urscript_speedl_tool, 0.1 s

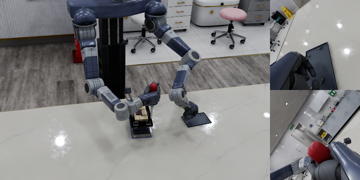R 124 861 1293, 29 -10 95, 95 -8 -30, 0, tips 35 63 103, 20 36 71, 5 36 68, -9 32 63, -22 31 60. L 336 1125 1347, 0 100 1, -82 0 -58, 0, tips 17 -36 106, 18 -58 108, 7 -43 74, -10 -40 66, -21 -39 60. Base. Camera 1149, 1 57 82, 100 -2 0

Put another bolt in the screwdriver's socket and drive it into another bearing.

speedl(in_tool([0.067, 0.007, 0.000, 0.00, 0.00, 0.00]), a=5) # right
rq_move(255) # right
set_thumb([0.000, 0.000, 0.000]) # right
set_index([0.000, 0.000, 0.000]) # right
set_middle([0.000, 0.000, 0.000]) # right
set_ring([0.000, 0.000, 0.000]) # right
set_little([0.000, 0.000, 0.000]) # right
speedl(in_tool([0.000, 0.000, 0.000, 0.00, 0.00, 0.00]), a=5) # left
rq_move(254) # left
set_thumb([0.000, 0.000, 0.000]) # left
set_index([0.000, 0.000, 0.000]) # left
set_middle([0.000, 0.000, 0.000]) # left
set_ring([0.000, 0.000, 0.000]) # left
set_little([0.000, 0.000, 0.000]) # left
set_base([0.000, 0.000, 0.00])
